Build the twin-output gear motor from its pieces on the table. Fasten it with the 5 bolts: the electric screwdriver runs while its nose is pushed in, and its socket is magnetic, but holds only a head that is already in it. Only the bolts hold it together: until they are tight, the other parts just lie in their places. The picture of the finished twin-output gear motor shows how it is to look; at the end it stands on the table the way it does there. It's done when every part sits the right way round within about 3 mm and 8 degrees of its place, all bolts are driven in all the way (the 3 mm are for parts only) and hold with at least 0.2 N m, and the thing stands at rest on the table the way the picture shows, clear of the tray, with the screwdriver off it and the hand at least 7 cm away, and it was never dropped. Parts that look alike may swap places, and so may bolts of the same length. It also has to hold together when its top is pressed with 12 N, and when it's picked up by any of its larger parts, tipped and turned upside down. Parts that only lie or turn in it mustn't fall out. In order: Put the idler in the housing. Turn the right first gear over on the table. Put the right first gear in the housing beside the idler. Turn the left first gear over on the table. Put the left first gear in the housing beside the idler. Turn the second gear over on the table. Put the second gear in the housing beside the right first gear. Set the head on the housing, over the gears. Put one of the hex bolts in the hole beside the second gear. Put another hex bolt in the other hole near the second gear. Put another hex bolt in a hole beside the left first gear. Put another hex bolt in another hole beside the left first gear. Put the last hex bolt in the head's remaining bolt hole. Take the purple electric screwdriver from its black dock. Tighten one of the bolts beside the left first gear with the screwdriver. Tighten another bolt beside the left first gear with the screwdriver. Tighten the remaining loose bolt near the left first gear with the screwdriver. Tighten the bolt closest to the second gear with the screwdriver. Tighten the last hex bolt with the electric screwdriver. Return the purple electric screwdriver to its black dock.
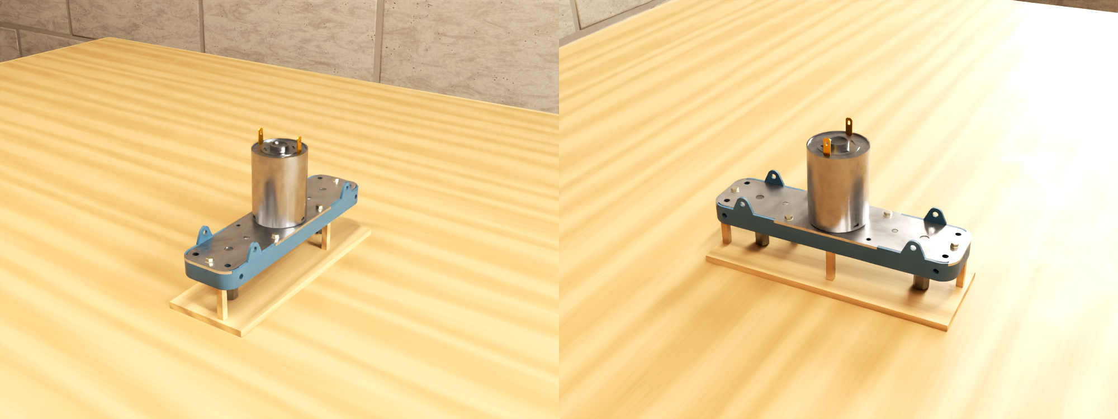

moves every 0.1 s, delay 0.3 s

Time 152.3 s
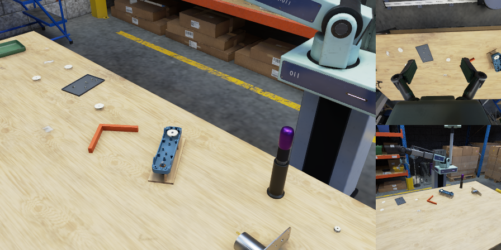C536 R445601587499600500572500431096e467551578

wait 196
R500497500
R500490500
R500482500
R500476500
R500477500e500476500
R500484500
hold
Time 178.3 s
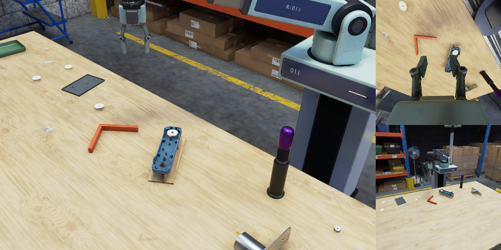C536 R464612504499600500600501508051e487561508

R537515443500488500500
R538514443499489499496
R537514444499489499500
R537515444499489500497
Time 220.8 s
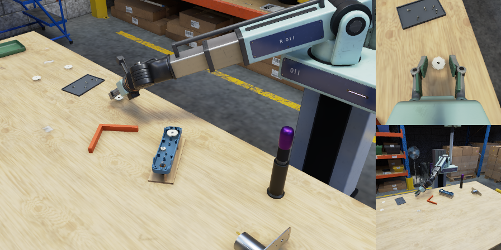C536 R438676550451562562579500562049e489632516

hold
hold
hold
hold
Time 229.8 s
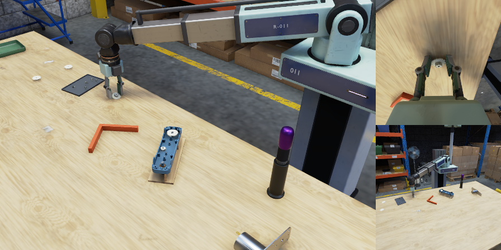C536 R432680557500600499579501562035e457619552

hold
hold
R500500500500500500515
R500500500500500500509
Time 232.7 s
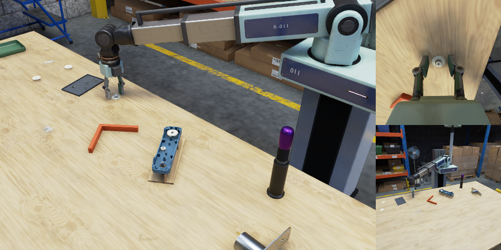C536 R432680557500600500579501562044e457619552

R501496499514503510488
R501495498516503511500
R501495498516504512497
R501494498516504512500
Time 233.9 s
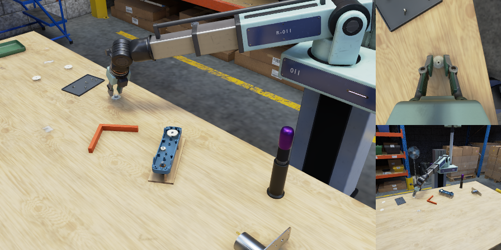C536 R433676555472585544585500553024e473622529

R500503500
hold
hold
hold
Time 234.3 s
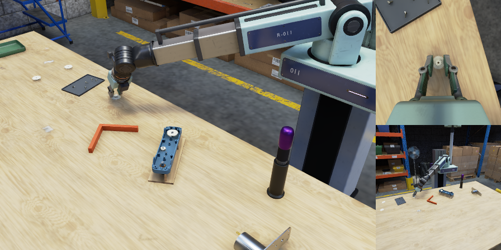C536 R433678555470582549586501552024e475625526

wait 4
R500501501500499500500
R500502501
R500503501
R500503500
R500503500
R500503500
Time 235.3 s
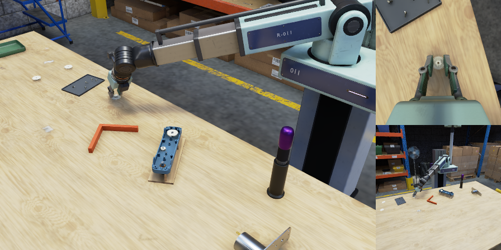C536 R433678555470582549585501552024e475626526

R500503500
R500500500
hold
hold
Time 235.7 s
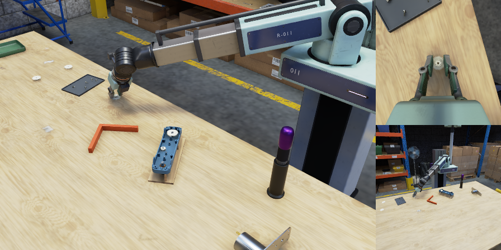C536 R433679555469582549585501553024e475626526

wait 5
R499499500
R499498500
R499497500
R500498500500500500486
hold
R500500500
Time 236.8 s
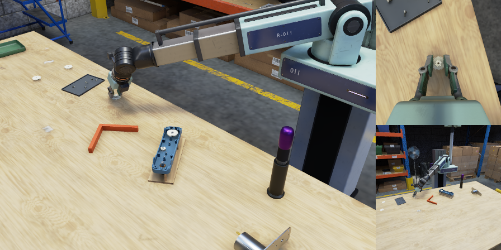C536 R433678555470582549585501553024e475626526

hold
hold
R500500500500500500495
R500500500500500500504
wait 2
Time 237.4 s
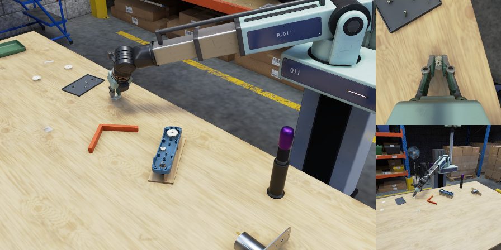C536 R433678555470582548585501553015e475626526

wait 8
R500496500
R500492498
R503485493
R507481486
R515479474500499500500
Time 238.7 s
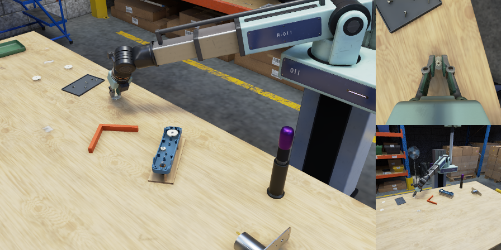C536 R433678555470582549585501553015e475625526

R521479463500498500500
R526479452
R528481446500498500500
R530484443500498500500
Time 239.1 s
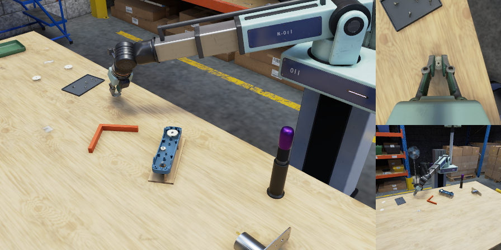C536 R435672551469582548585501553015e477620523

R532486442500497500500
R533488442
R533490441499497500500
R534491442
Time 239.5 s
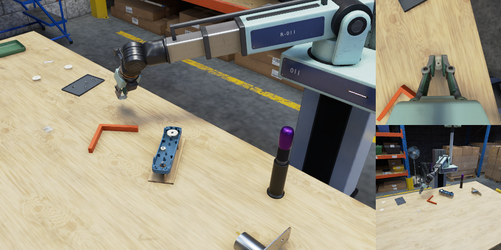C536 R444665534468582548584501555015e487615508

R534492443499497499500
R534492442
R533493441500498500500
R532493440500498500500
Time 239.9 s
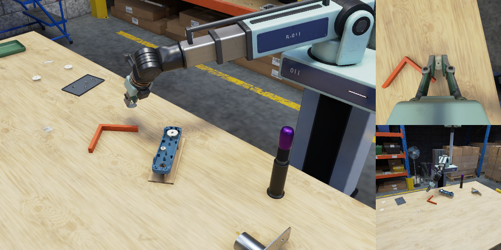C536 R455662513466582547582501558015e499611492

R532495440500497500500
R532497440
R531500440499497499500
R530503442
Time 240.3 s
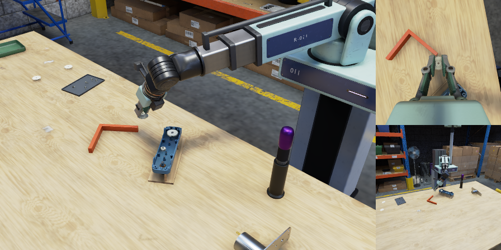C536 R467659493465582546580501560015e509609476

R528506446499498499500
R524510455500498500500
R519512466
R512513479
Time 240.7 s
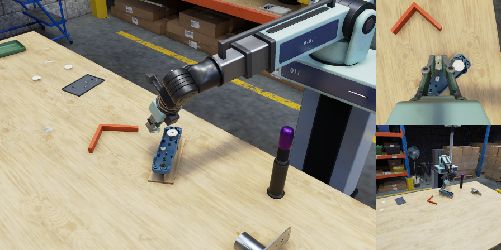C536 R477658473464582545578501562015e519608460

R506511489
R502507496
R501503499
hold
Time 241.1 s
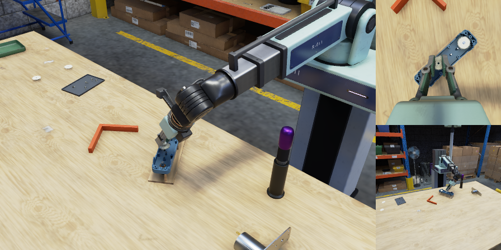C536 R484662460463582544577501563015e525611449

hold
hold
hold
hold
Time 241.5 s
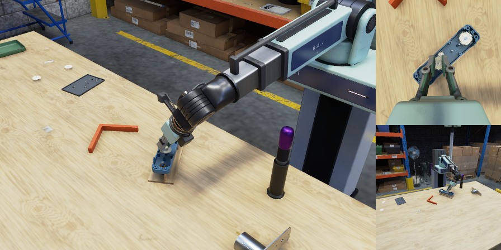C536 R485664459463582544577501563015e525613449

hold
hold
R500502500499499500500
R500505501499499501500
R501506501499499502500
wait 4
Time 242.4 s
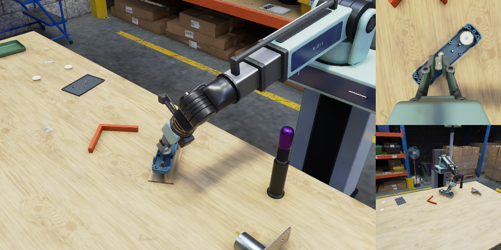C536 R485665459462582543577502564015e526614449

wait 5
R500501500500500499500
R500501500501501498500
R500502500
hold
R500502500500500499500
R500502500499500499500
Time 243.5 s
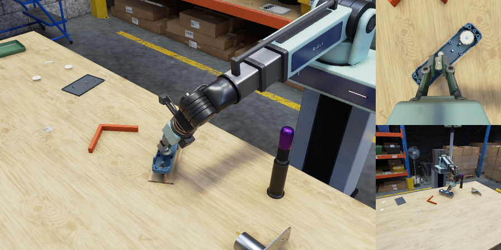C536 R485666459462582543577502564015e526614449

R500500500500500500500
hold
hold
hold
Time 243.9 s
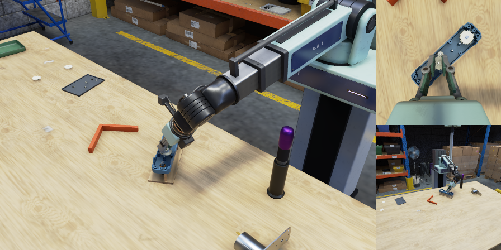C536 R485666459464583543577501564015e525614449

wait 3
R500499500500500501500
R500499500500500502500
R500499500
hold
hold
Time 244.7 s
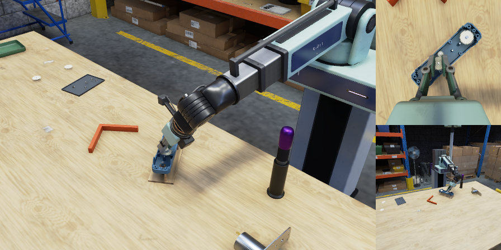C536 R485666459463582543577501564015e526614449

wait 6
R500500500501500501500
R501501499504499503500
R501501499505499504500
R501501499
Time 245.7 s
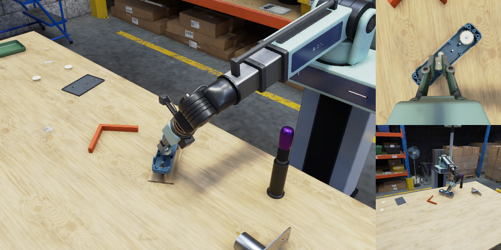C536 R485666459462582544577502564015e526614449

R500502499
hold
R500503500
R500500500
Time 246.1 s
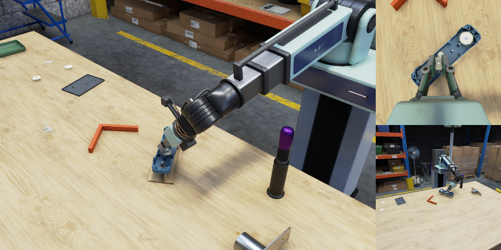C536 R486666459459578547576502564015e528616447

hold
hold
hold
hold
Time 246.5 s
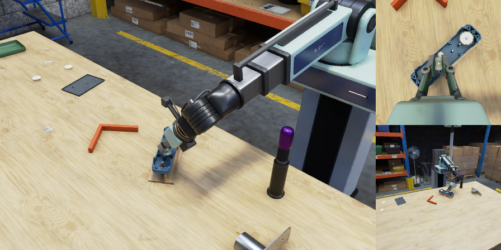C536 R485666459459578547576502564015e528617447

hold
R500499500501500499500
R499499500
R499499500502500498500
R499499500
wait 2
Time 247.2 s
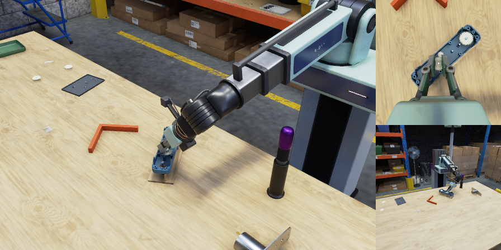C536 R485666458459578547576501565015e528616447

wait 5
R500500500500500501500
R501501499503500503500
R501501499505499505500
R501501499505499504500
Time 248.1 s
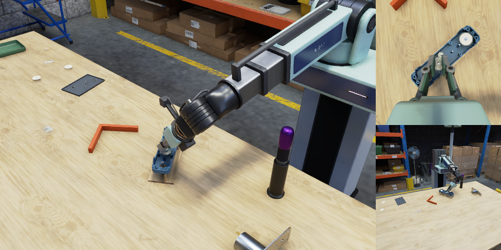C536 R485666459460578548576499564015e527616446

R501502500
hold
R500502500
R500500500
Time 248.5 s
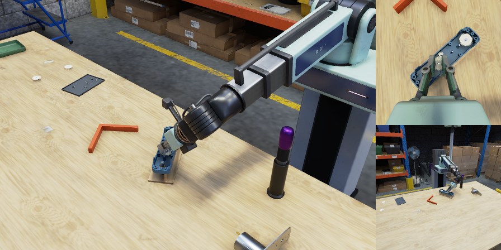C536 R485666458456574552576499565015e529618445

hold
hold
hold
hold
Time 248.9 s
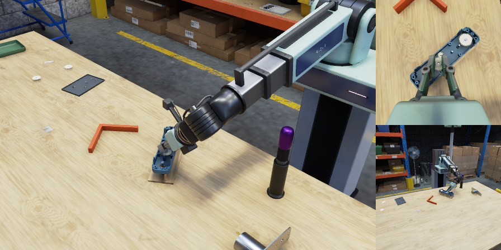C536 R486666458456573552576499565015e529619445

hold
R500499500501500501500
R500499499503500503500
R500499499504500504500
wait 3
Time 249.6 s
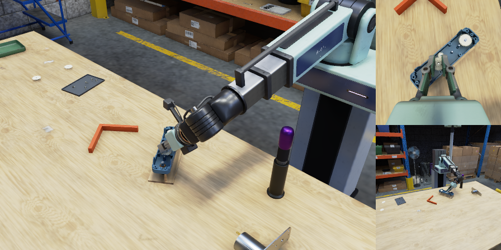C536 R486666458455572553576499565015e529619444

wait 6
R500500500500501501500
R501501500500502502500
hold
R501502500
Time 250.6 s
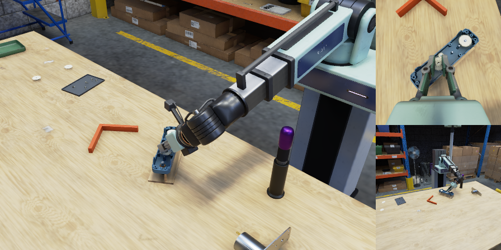C536 R486666458454570555576500565015e530620443

R500502500
R500500500
hold
hold
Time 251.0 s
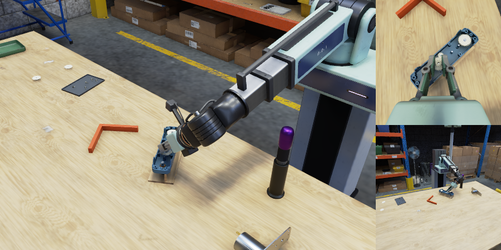C536 R486666458453569555577501564015e530621443

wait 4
R500499500501499501500
hold
R500499500
hold
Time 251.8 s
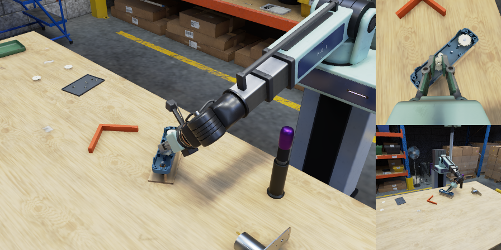C536 R486666458453569555577501564015e530621443

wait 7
R500500500502500500500
R500501499505500500500
R500502499505500500500
hold
